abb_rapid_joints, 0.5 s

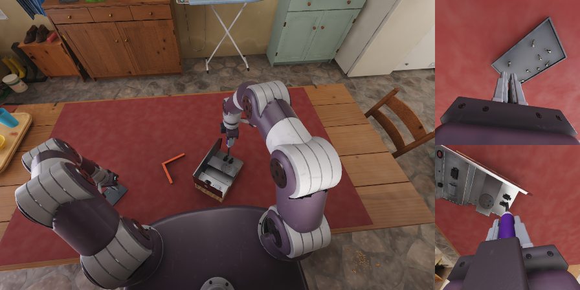R joints -8 30 49 64 -1 38 -81, 489 -129 963, 0 -1 -100, 100 -1 0, 31. L joints 39 53 47 59 9 17 -47, 391 443 811, 7 0 -100, -1 100 0, 8. Torso joints 823. Base. Camera 13 -8 1685, 53 -7 -84, -13 -99 0
T_ROB_R: MoveAbsJ [-8.2,29.7,48.7,64.5,-1.2,37.7,-80.6], vmax, fine, tool0;
T_ROB_R: g_MoveTo 30.7;
T_ROB_L: MoveAbsJ [39.1,53.4,47.4,58.9,8.7,17.1,-46.7], vmax, fine, tool0;
T_ROB_L: g_MoveTo 8.2;
Set_torso [823.3];
Set_base [0.0,0.0,0.0];

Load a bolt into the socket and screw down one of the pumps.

T_ROB_R: MoveAbsJ [-8.4,30.6,48.9,64.1,-1.2,36.7,-80.6], vmax, fine, tool0;
T_ROB_R: g_MoveTo 20.7;
T_ROB_L: MoveAbsJ [39.1,53.5,47.4,58.9,8.7,17.1,-46.7], vmax, fine, tool0;
T_ROB_L: g_MoveTo 9.1;
Set_base [0.1,-0.1,0.0];
